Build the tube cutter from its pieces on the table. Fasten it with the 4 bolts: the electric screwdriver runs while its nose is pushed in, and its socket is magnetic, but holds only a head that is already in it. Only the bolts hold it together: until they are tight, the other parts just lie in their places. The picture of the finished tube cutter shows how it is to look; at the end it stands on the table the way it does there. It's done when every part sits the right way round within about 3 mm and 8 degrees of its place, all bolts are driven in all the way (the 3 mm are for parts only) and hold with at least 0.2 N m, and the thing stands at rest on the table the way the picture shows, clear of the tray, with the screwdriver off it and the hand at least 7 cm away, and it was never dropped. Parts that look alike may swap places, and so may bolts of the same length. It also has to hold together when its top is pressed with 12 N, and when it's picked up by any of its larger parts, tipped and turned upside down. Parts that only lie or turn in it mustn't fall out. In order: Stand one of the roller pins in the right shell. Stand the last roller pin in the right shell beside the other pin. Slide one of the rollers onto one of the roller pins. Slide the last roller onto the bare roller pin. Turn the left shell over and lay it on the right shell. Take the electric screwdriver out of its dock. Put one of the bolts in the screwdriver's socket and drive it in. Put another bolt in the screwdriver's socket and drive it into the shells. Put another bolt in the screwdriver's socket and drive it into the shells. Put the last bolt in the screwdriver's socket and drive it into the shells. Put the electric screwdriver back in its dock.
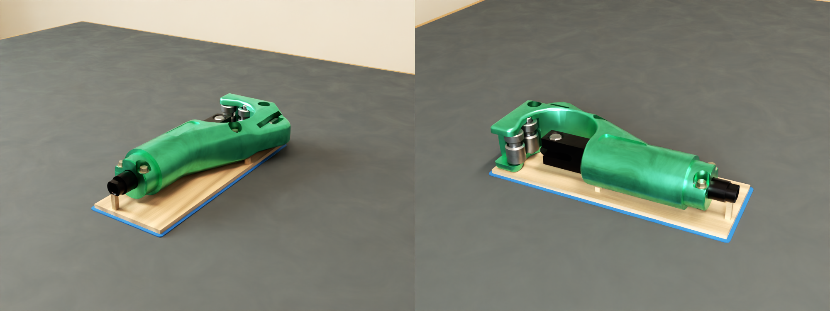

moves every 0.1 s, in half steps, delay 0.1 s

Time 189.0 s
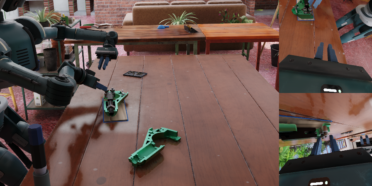C521 R454641630560557556432499574027e428607527 L446638698476557421404500530015e385596742

R467458468
R480468478
R489484490
hold
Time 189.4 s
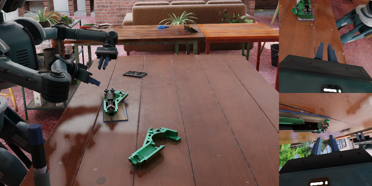C521 R448633624560557556432499574027e427602521 L446638698476557421404500529015e384597742

hold
hold
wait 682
B502500500
B512501502
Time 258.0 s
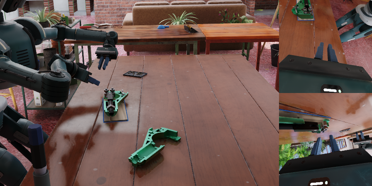C521 R448633624560557556432499574027e427602520 L446638698476557421404500530015e384597742

B528502504
B540504505
B543504505
B536503505
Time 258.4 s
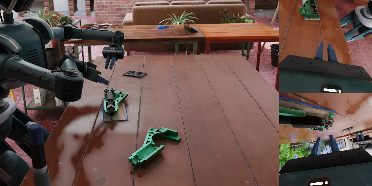C521 R460633625559557557432499573027e437602521 L457638699476557421404500528015e393597742

B520502503
hold
hold
hold
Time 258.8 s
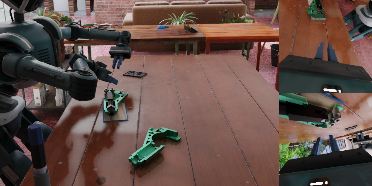C521 R467633627559557557431499572027e448602523 L464638700477556421404500528015e402597743

hold
hold
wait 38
R500500500500500500505
R502500496499502502500
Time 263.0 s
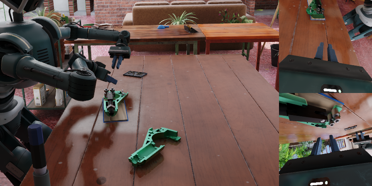C521 R467633627559557557431499572027e448602523 L464638700477557421404500528015e401597743

R503502490500506504506
R506502479501512507500
R506504470501516512509
R511504461500520518500
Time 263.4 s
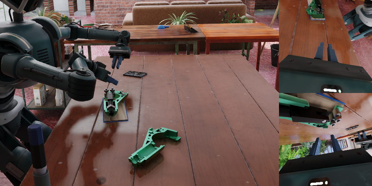C521 R467633624560559555434497575034e447602522 L464638700477557421404500528015e401597743

R514502455503524521509
R515502447503528521500
R513506444504528522509e484492470
R510506445506528523500
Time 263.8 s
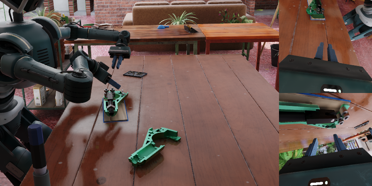C521 R470634615559566546449487585052e445601517 L464638700477557421404500528015e401597743

R511504447507528522506
R510502449507528522500
R510502449507528522503
R510504449507528522500
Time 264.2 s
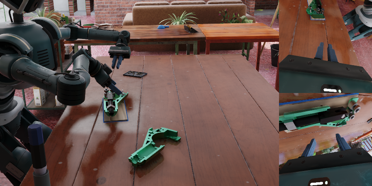C521 R472635604556574537470476592067e441601510 L464638700477557421404500528015e401597743

R511506447507528522500e477490470
R514506446507528522500
R514504446507530522500
R511506447507530522500
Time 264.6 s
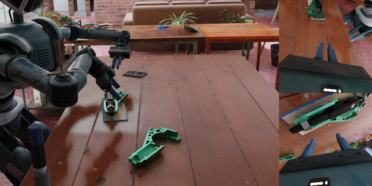C521 R474636593551580531493468595070e436599503 L464638700477557421404500528015e401597743

R511504447508528520500
R513504448510528521500
R513504448512528520500
R513502448513528518500
